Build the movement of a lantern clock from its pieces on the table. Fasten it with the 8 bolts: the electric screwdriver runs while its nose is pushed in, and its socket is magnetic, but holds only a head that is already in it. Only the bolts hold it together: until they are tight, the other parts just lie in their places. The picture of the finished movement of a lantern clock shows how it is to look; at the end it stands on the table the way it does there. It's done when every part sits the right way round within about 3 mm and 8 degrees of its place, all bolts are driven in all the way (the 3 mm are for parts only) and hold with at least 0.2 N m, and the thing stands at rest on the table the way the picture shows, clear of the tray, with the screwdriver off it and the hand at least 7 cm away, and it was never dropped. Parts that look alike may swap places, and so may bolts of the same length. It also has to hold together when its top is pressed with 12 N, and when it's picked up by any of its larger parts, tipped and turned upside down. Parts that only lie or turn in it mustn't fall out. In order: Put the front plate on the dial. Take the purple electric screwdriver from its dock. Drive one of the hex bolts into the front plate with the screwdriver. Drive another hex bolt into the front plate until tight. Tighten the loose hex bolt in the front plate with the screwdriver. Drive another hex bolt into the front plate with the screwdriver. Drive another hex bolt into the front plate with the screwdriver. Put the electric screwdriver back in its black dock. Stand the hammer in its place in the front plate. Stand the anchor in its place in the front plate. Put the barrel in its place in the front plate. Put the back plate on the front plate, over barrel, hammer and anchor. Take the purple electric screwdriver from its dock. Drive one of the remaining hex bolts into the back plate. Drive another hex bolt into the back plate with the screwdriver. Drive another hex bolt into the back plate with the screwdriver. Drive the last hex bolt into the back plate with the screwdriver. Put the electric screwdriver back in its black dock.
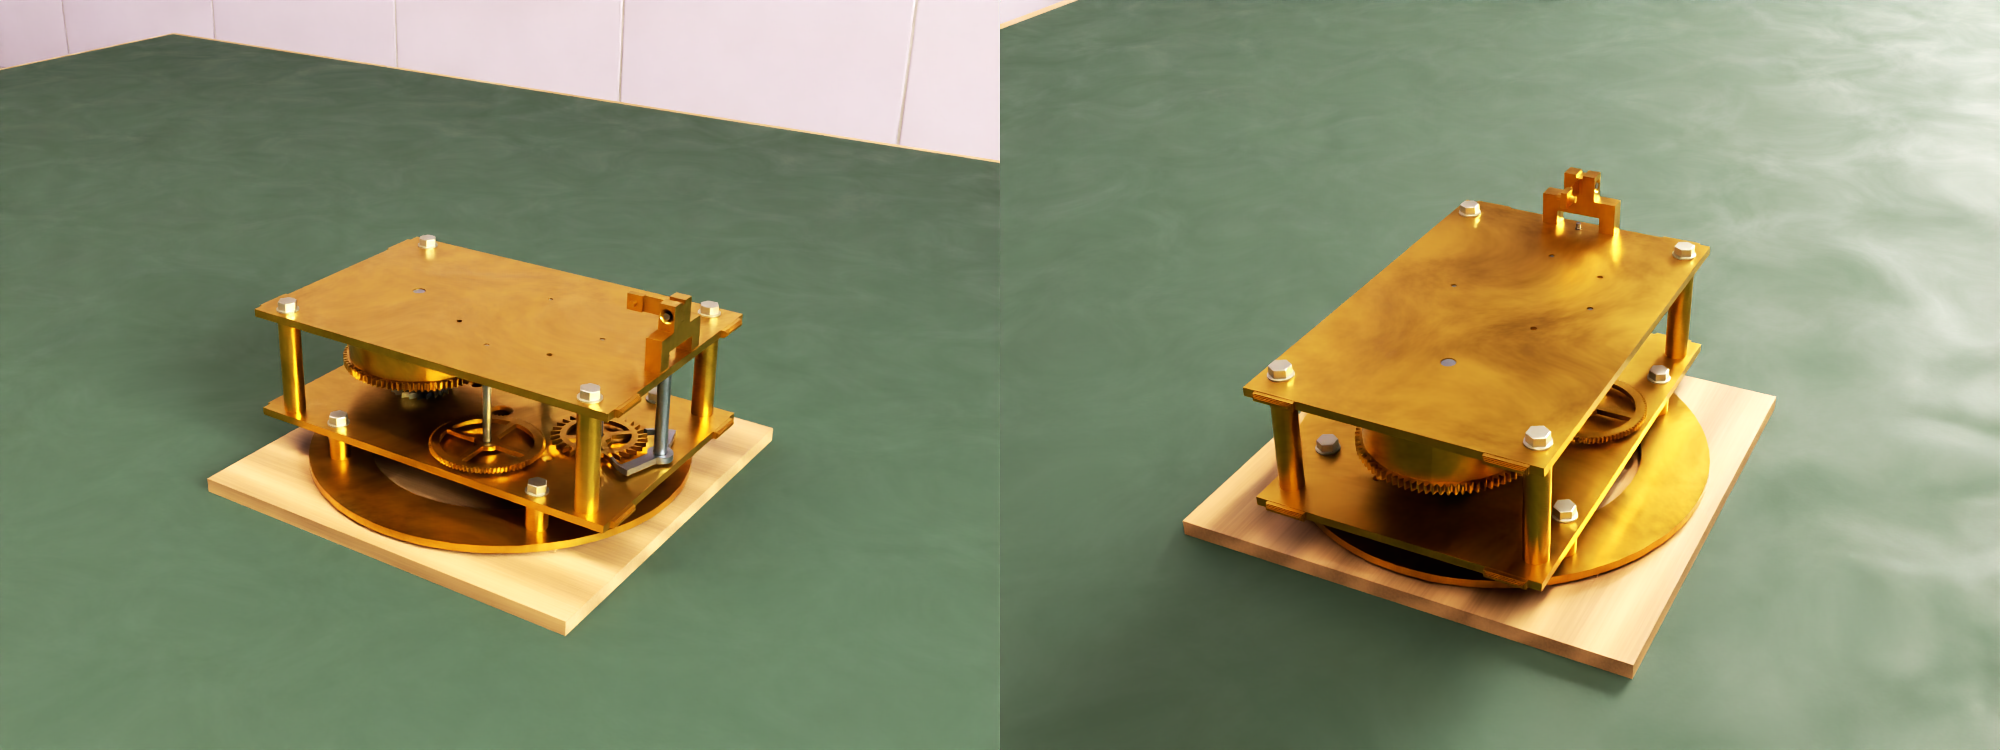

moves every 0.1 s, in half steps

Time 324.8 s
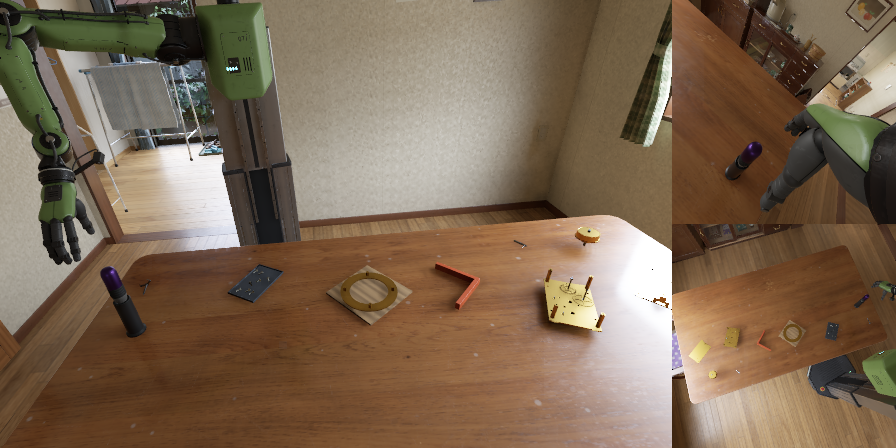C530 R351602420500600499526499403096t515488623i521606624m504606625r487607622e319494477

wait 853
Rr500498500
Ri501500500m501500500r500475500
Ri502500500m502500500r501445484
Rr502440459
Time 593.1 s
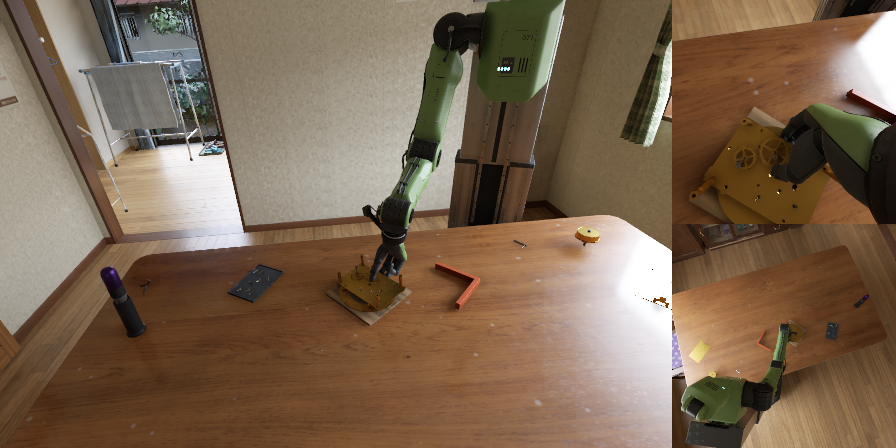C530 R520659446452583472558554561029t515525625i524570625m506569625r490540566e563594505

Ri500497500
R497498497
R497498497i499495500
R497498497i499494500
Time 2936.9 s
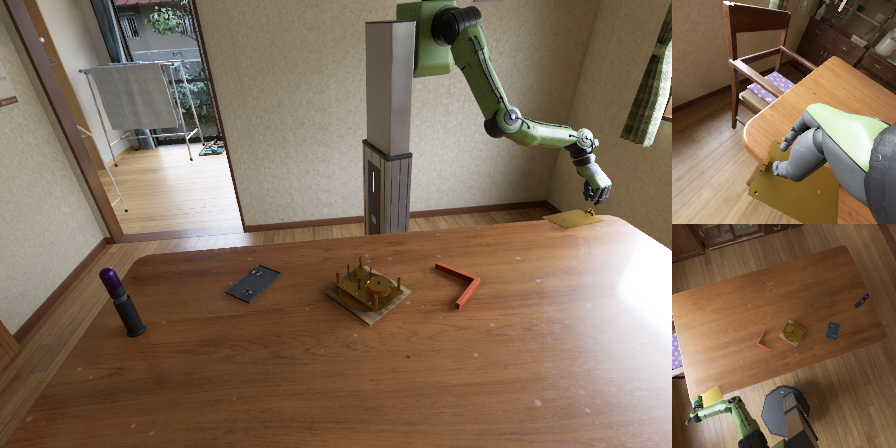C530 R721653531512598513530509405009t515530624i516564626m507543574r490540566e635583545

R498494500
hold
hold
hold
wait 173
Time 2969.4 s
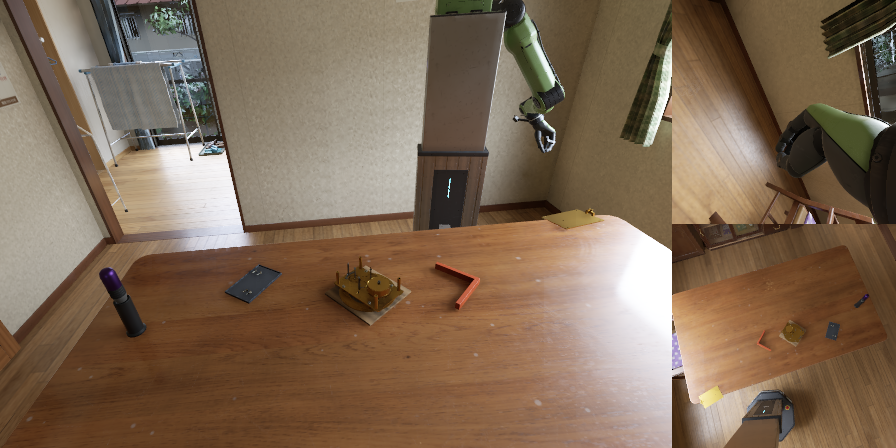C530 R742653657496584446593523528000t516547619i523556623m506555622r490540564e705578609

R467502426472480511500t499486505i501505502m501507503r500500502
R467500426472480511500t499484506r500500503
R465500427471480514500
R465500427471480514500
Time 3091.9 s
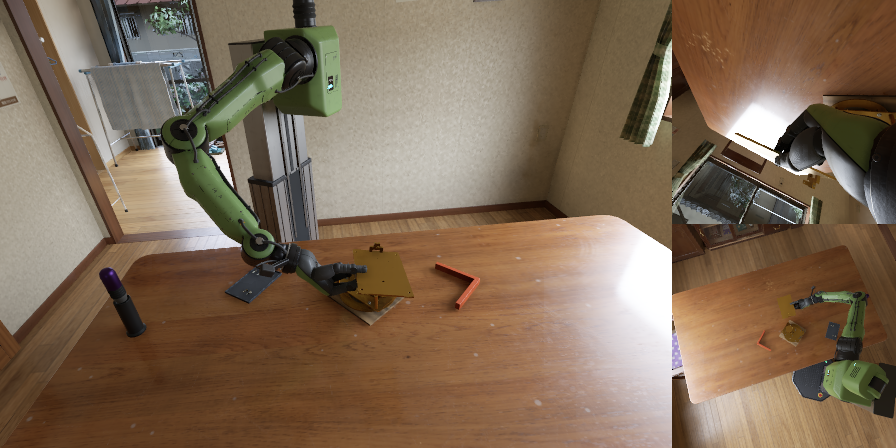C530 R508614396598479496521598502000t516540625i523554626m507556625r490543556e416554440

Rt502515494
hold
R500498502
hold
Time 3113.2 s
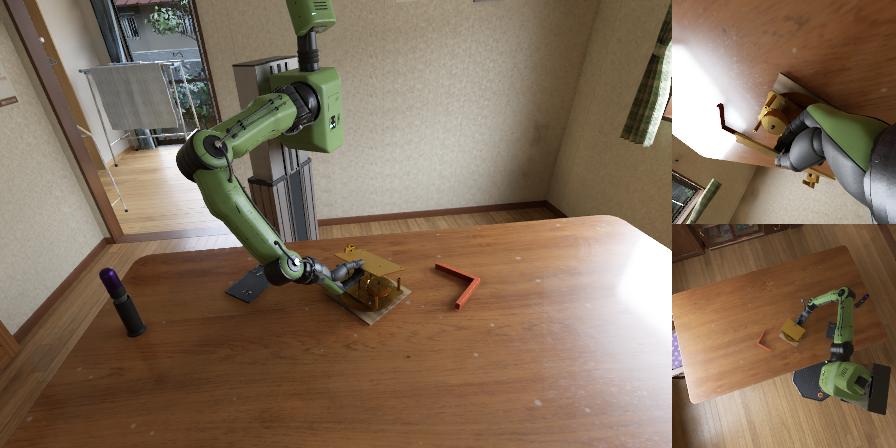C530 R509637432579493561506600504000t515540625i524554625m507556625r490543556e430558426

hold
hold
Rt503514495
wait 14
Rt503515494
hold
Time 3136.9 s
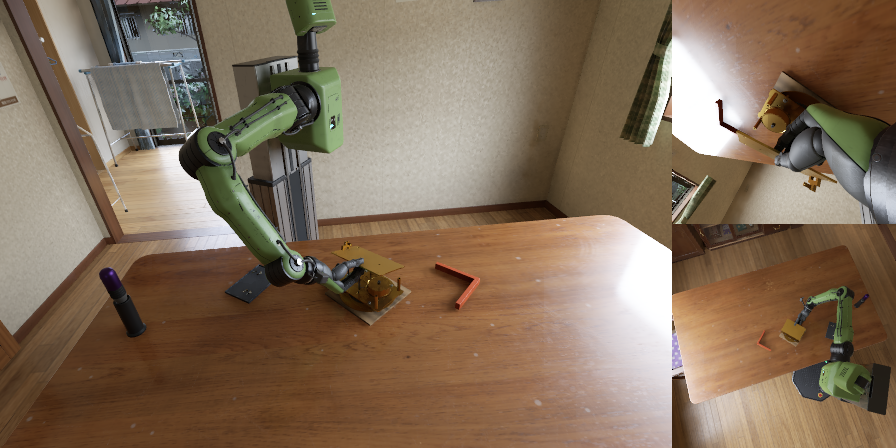C530 R509636431576493565505600505000t515541625i524555626m506556625r490543556e433556425

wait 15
Ri498492497
hold
hold
Ri499492497
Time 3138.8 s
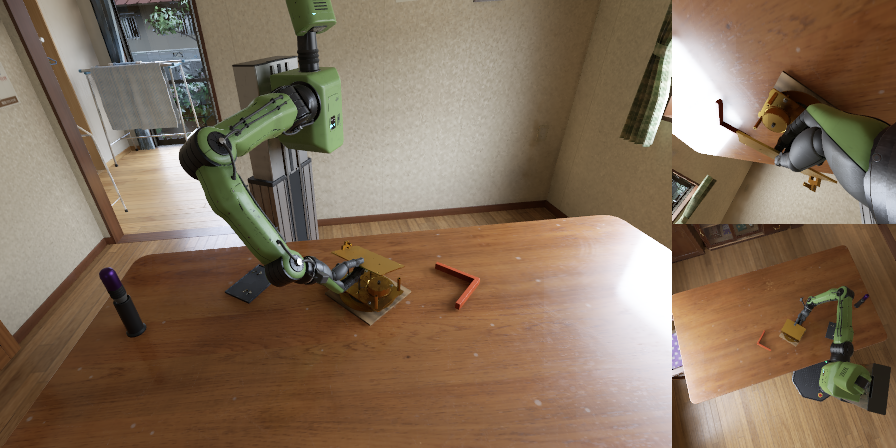C530 R509635431576493565505600505000t515541625i523554626m506556625r490543556e433556425

hold
Rt502515495m500490496
hold
hold
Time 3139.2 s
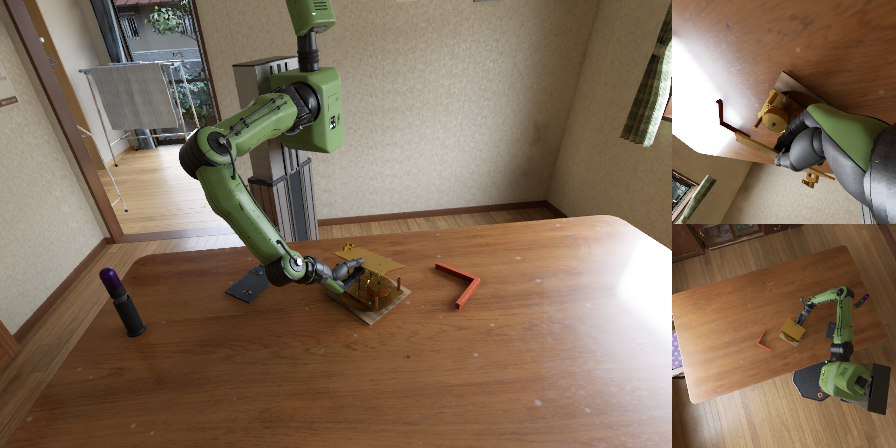C530 R509635431576493565505600505000t515541625i524554626m507557626r490543556e433556425

hold
hold
hold
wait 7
Rm498489494
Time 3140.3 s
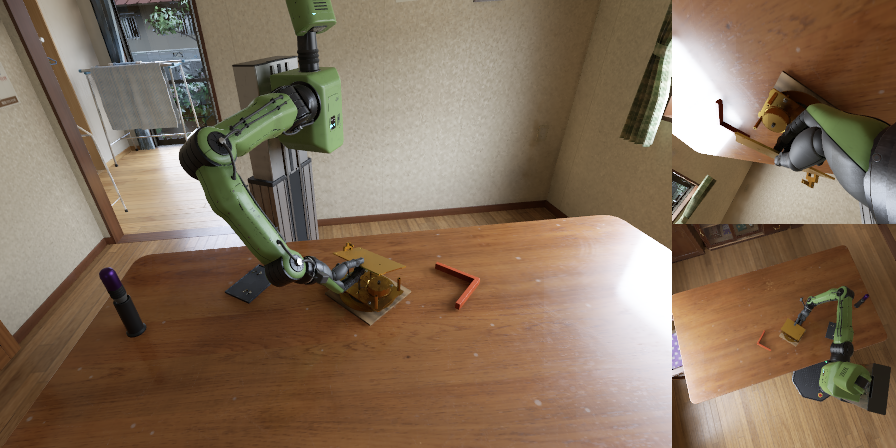C530 R509635431576493565505600505000t516541625i524554626m508556626r490543556e433556425

hold
hold
Rt502515494m499490495
hold
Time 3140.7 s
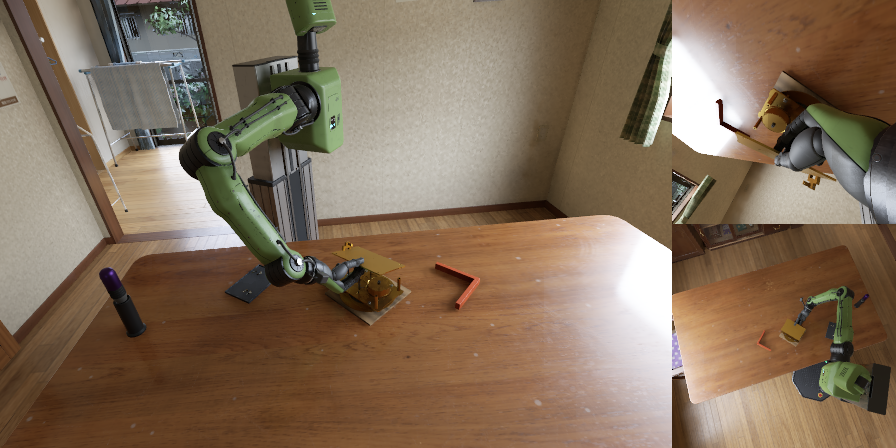C530 R509635431576493565505600505000t516541625i524554626m507556625r490543556e433556425

hold
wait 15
Rt503515495
hold
hold
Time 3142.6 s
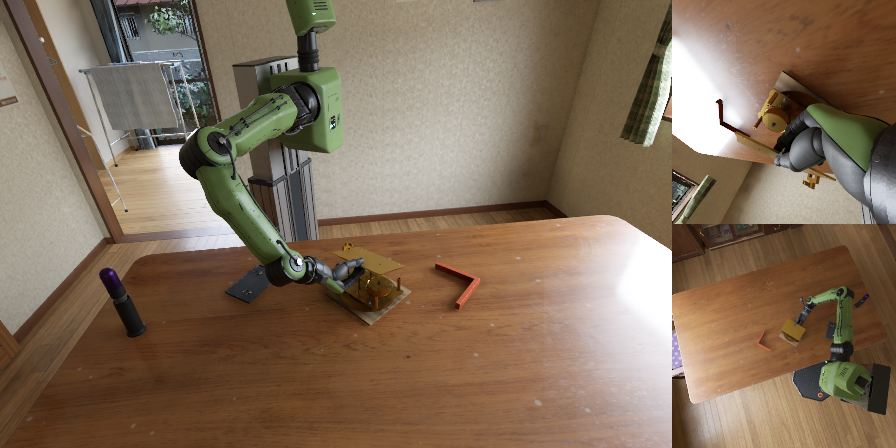C530 R509635431576493565505600505000t516541625i524554626m507556625r490543556e433556425

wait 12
Rt502515494
hold
hold
hold
hold
hold
hold
hold
hold
R500500500
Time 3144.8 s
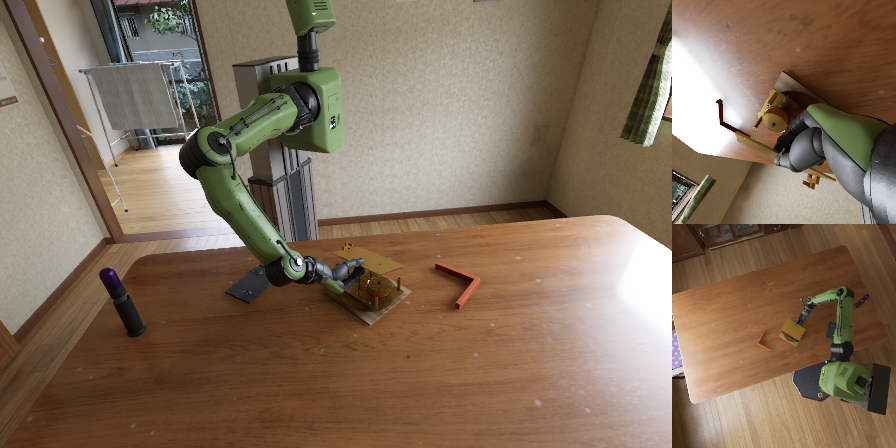C530 R509635431576493565505600505000t516541625i524554626m507556625r490543556e433556425

R500504500
R500508502
R500512502
R500516502
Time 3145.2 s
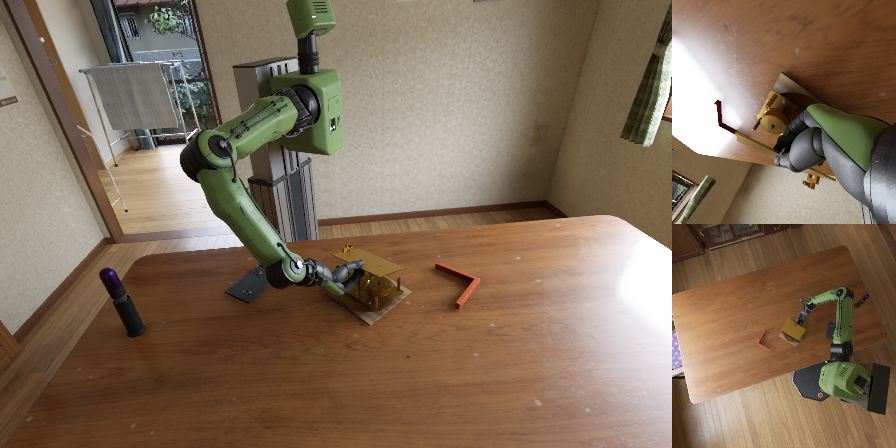C530 R509637431576493565505600505000t516541625i524554626m507556625r490543556e433559425

R498520500e500522500
R500520500e500524500
R500520502e500524500
R500520502e500524500
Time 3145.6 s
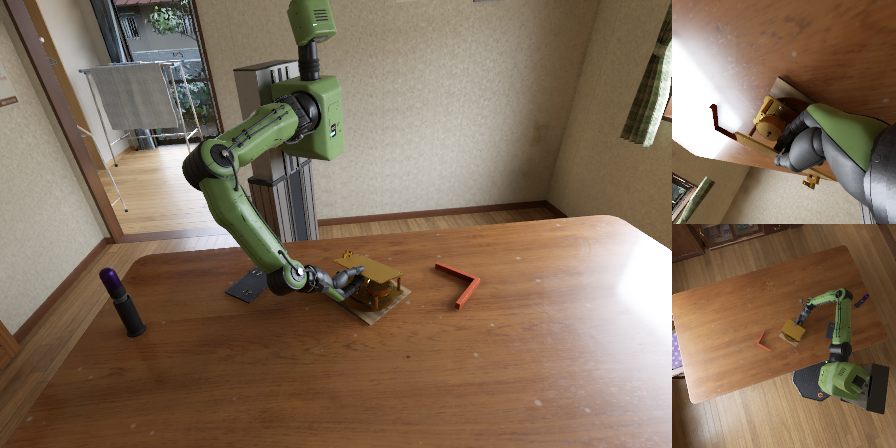C530 R509642431576493565505600505000t516541625i524554626m507556625r490543556e433563425

R500520502e500522500
R500518502
R500514502t502514495
R500510500
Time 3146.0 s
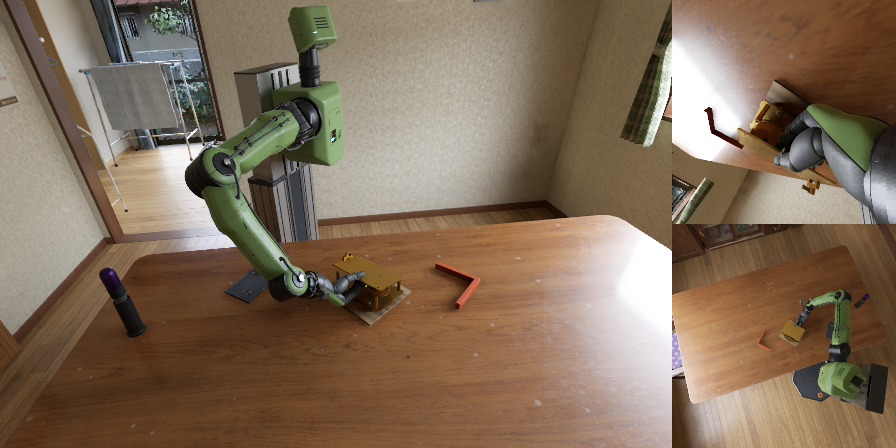C530 R509646431576492565505600506000t516541625i525555626m507555625r490543556e433568425

R500506500
Rm499492496
R499500502i497491497
Rt501514495
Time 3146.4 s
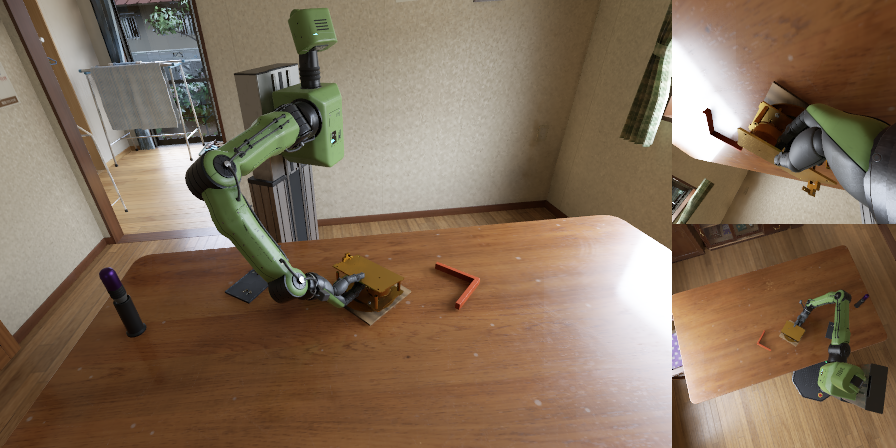C530 R509647431576493565505600505000t516541625i524555626m507555625r490543556e433568425

R500500502
hold
hold
hold
hold
hold
hold
hold
hold
Rt501514495
hold
hold
hold
hold
hold
Rm499493497
hold
hold
Rt500513495
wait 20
Rt500513495
hold
hold
hold
hold
hold
hold
hold
hold
hold
hold
hold
hold
Ri498490496
hold
hold
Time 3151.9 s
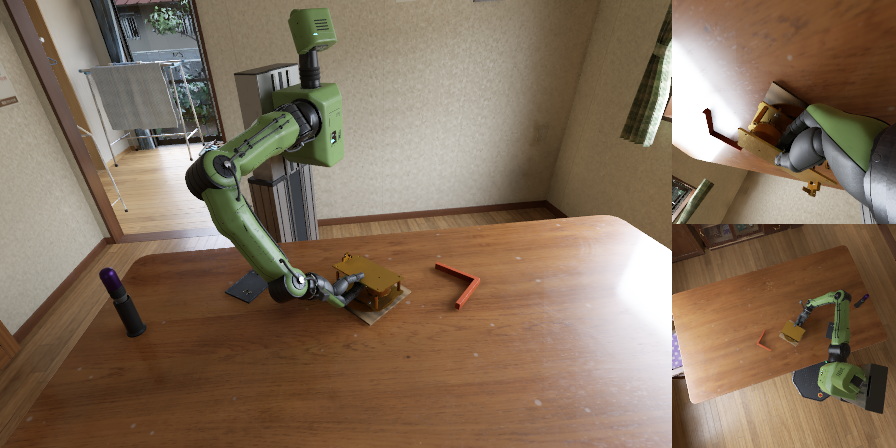C530 R509647431576493564505600505000t515541624i524554626m507555625r490543556e433569425

hold
Ri499491496
hold
Rt499513495
hold
hold
hold
hold
Rt500513495
hold
Ri497491497
hold
Rm499494497
hold
hold
hold
hold
hold
hold
hold
hold
hold
Ri498490496
hold
hold
hold
Rm500494498
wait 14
Ri497490496
hold
hold
hold
hold
hold
hold
hold
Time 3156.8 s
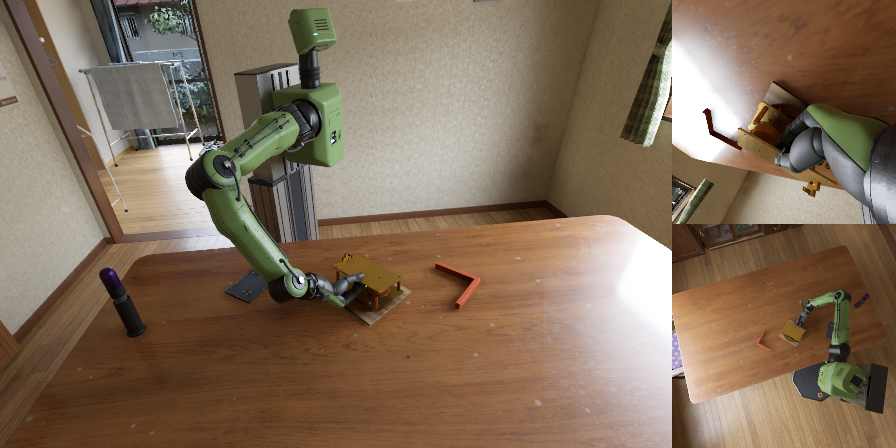C530 R509647431576493565505600505000t515541624i524554626m507555625r490543556e433568425

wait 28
Rm499494497
hold
hold
hold
hold
hold
hold
hold
hold
Ri497489496
hold
hold
hold
hold
hold
hold
hold
hold
hold
hold
hold
hold
hold
hold
hold
hold
hold
hold
hold
hold
hold
hold
hold
hold
hold
Ri498489495
hold
hold
Rm500495498
hold
hold
hold
hold
hold
hold
hold
hold
hold
hold
hold
hold
hold
hold
hold
hold
hold
Ri496489495
hold
Rt501513496
hold
hold
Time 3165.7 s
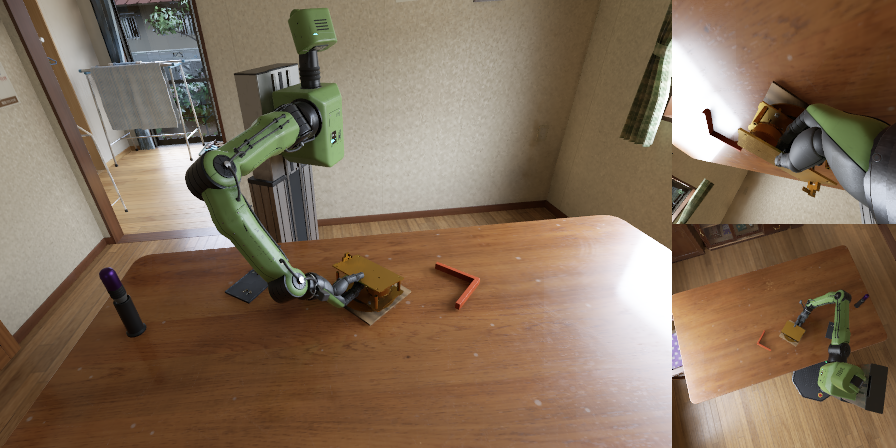C530 R509647431576493565505600505000t515541625i523554626m507555625r490543556e433568425

Ri498489496
hold
hold
Rt501513495
hold
hold
hold
hold
hold
hold
hold
hold
hold
hold
hold
hold
hold
hold
hold
Rt500513495
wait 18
Rm499494497
hold
hold
Ri498490496
hold
hold
hold
hold
hold
hold
hold
hold
hold
hold
hold
R502498501
R505498503
R505496503
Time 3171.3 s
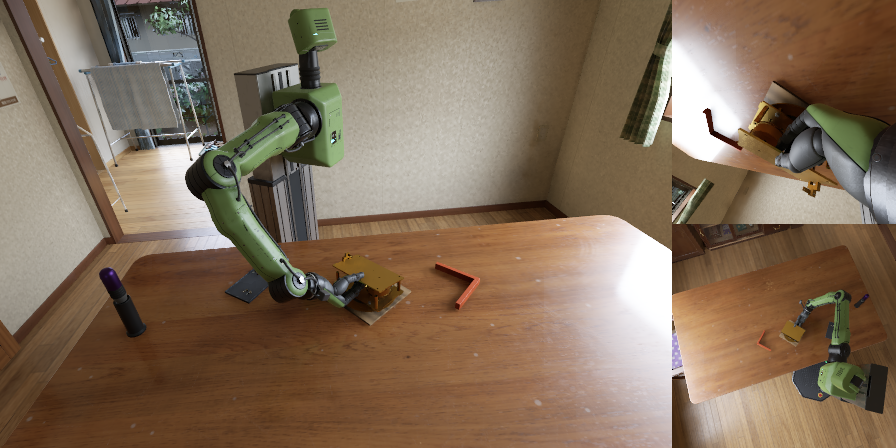C530 R509647431576492565505600506000t515540624i523554626m506554625r490543556e433569425

R505496503
hold
hold
R500498502
hold
Rm500495498
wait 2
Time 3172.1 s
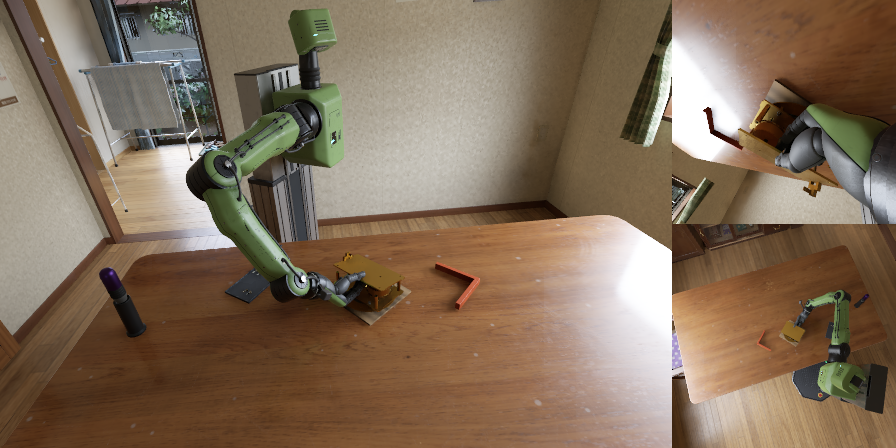C530 R510647432576492565505600506000t515540625i523554626m507554625r490543556e433569425

hold
hold
R500500502
R500502502
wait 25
Ri499490496
hold
hold
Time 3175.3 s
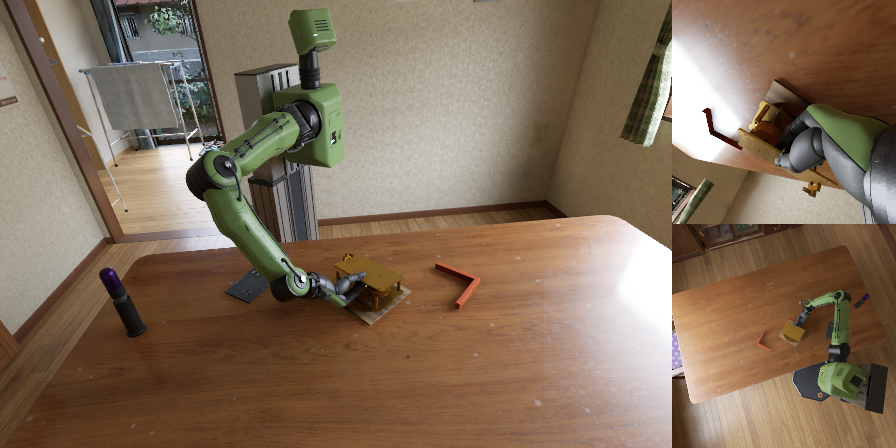C530 R510647432576493565505600505000t515540625i525554626m507554625r490543556e433569425

hold
hold
hold
hold
hold
hold
hold
hold
hold
hold
hold
hold
Ri497490496
hold
hold
hold
hold
Rt501513496
hold
hold
hold
hold
hold
hold
hold
Rt501514495
hold
hold
hold
hold
hold
hold
Rt502514495
hold
hold
Ri497489495
hold
hold
hold
hold
hold
hold
hold
hold
hold
hold
hold
hold
hold
hold
hold
hold
hold
hold
hold
hold
hold
hold
hold
hold
hold
hold
hold
hold
Rt502514495
hold
hold
hold
hold
hold
hold
hold
hold
hold
hold
hold
hold
hold
hold
hold
hold
hold
hold
hold
hold
hold
hold
hold
hold
hold
Rt503514495
hold
hold
Rt502514495
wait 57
Rt502515495
hold
hold
hold
hold
hold
hold
hold
hold
hold
hold
hold
hold
hold
hold
hold
hold
hold
hold
hold
hold
hold
hold
hold
hold
hold
hold
hold
hold
hold
hold
hold
Rt502515494
hold
hold
hold
hold
hold
hold
hold
hold
hold
hold
hold
hold
hold
hold
hold
hold
hold
hold
hold
hold
hold
hold
hold
hold
hold
hold
hold
hold
hold
hold
hold
R502498500
hold
hold
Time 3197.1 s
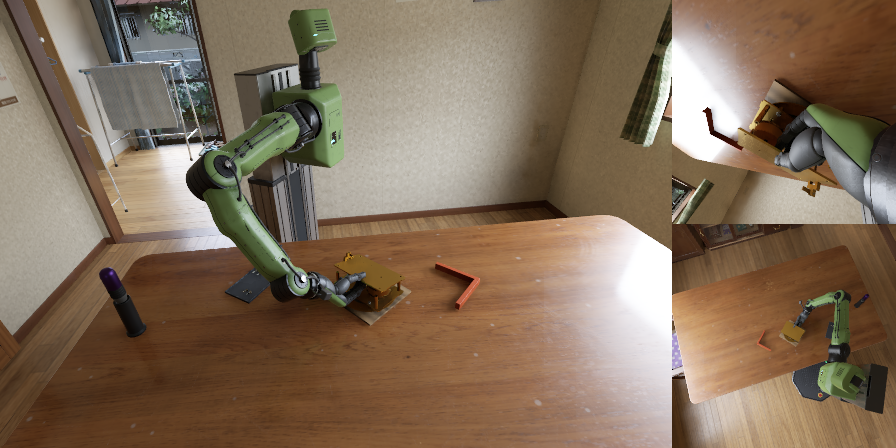C530 R510647432576493565505600505000t516541625i524554626m507555625r490543556e433569425

R502498501
hold
hold
hold
hold
hold
hold
hold
hold
hold
hold
hold
hold
hold
hold
hold
hold
hold
hold
Rt501514495
hold
Ri497489496
hold
hold
hold
hold
hold
hold
hold
hold
hold
hold
hold
hold
hold
hold
hold
hold
hold
hold
hold
hold
hold
hold
hold
hold
Rt502515494
hold
hold
Rt502514495
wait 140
R502498501
hold
hold
hold
hold
hold
R500500502
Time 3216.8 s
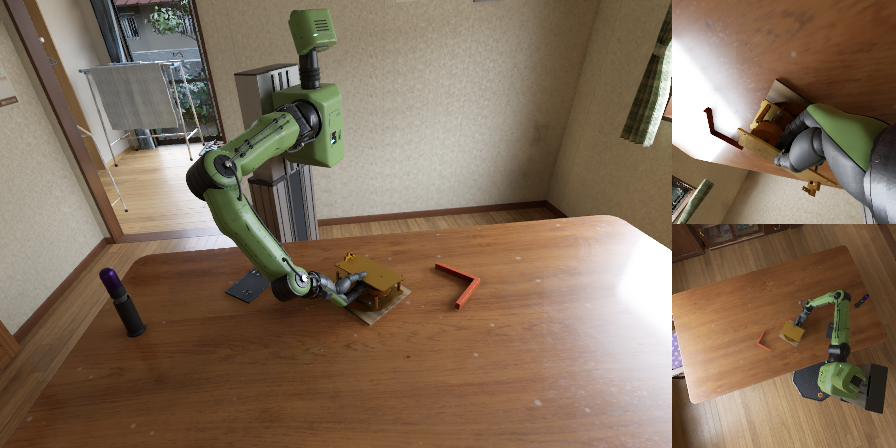C530 R510647432576493565505600505000t516541625i524554626m507555625r490543556e433568425

hold
hold
hold
hold
hold
hold
hold
hold
hold
hold
hold
Rt502514495
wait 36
Rm499494497
hold
hold
hold
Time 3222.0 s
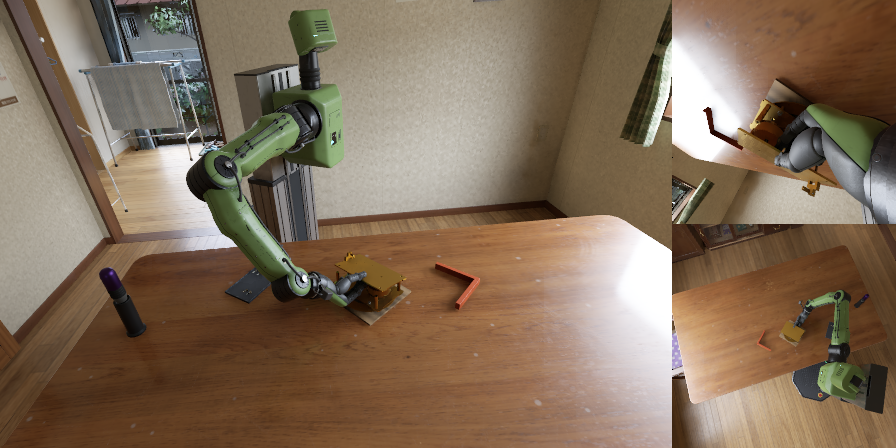C530 R510647432576492565505600506000t516540625i524554626m506554625r490543556e433569425

hold
hold
hold
hold
hold
hold
hold
hold
hold
hold
hold
hold
hold
hold
hold
hold
hold
hold
hold
hold
Rt502513495
hold
hold
hold
hold
hold
hold
hold
hold
hold
hold
hold
hold
hold
hold
hold
hold
hold
hold
hold
Rt501514495
hold
hold
hold
hold
hold
hold
hold
hold
hold
hold
Ri497489495
hold
Rm500495498
hold
hold
hold
hold
hold
hold
hold
hold
hold
hold
hold
Rt502514496
hold
hold
Rt502514495
hold
hold
hold
hold
hold
hold
hold
hold
hold
hold
hold
hold
hold
Ri497489496
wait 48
R502496501
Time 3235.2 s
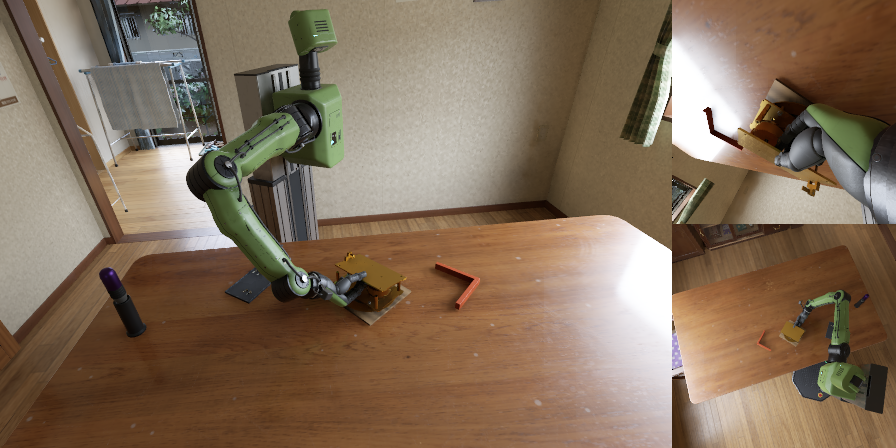C530 R510647432576492565505600506000t515541625i524554626m507555625r490543556e433569425

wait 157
Rm499495498
hold
hold
hold
hold
hold
hold
hold
hold
hold
hold
hold
hold
hold
hold
hold
hold
hold
hold
hold
hold
R500500502
R500506502
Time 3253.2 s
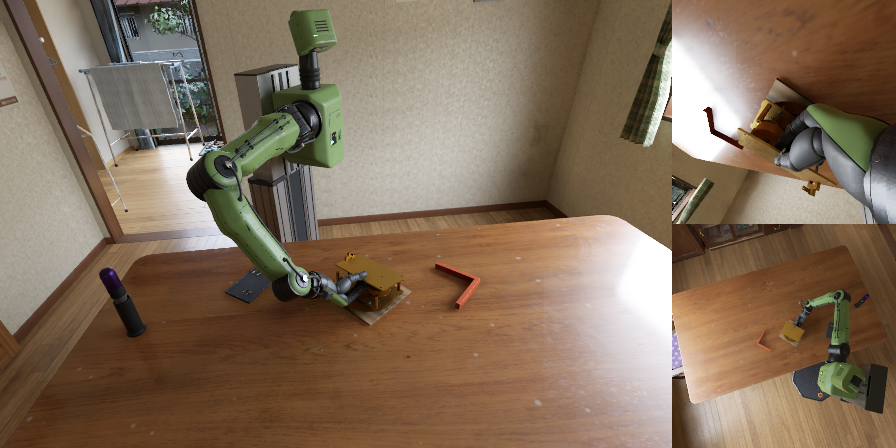C530 R511647432576492565505600506000t515541625i524554626m506555625r490543556e433569425

R500512502
R500514500
R500510500m500494497
hold
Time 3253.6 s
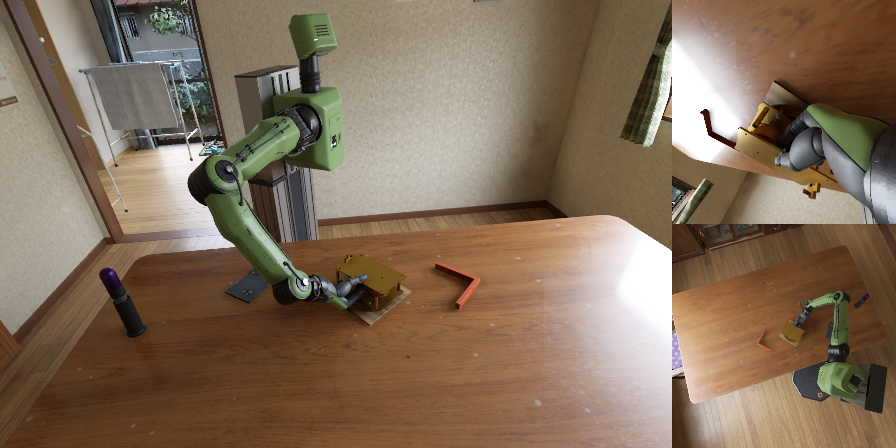C530 R510650432576492565505600506000t515541625i524554626m506555625r490543556e433571425

hold
R500500500m499495498
hold
hold
